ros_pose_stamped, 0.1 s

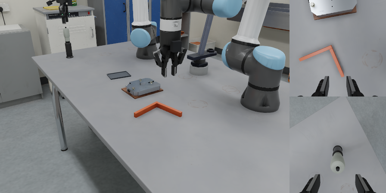R 494 -697 243, 0 0 -100, -50 -87 0, 62. L 408 241 172, 0 0 -100, -98 17 0, 31. Camera 982 944 498, -50 -75 -44, -83 55 -1
right_pose: {position: {x: 0.4937, y: -0.6967, z: 0.2431}, orientation: {x: 0.966, y: -0.260, z: 0.001, w: 0.001}}
right_gripper: {position: 0.0617}
left_pose: {position: {x: 0.4081, y: 0.2413, z: 0.1715}, orientation: {x: -0.642, y: 0.766, z: 0.002, w: 0.001}}
left_gripper: {position: 0.0315}

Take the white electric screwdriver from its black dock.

right_pose: {position: {x: 0.4939, y: -0.6964, z: 0.2433}, orientation: {x: 0.966, y: -0.260, z: 0.000, w: 0.005}}
right_gripper: {position: 0.0585}
left_pose: {position: {x: 0.4081, y: 0.2414, z: 0.1715}, orientation: {x: -0.642, y: 0.766, z: 0.002, w: 0.001}}
left_gripper: {position: 0.0320}
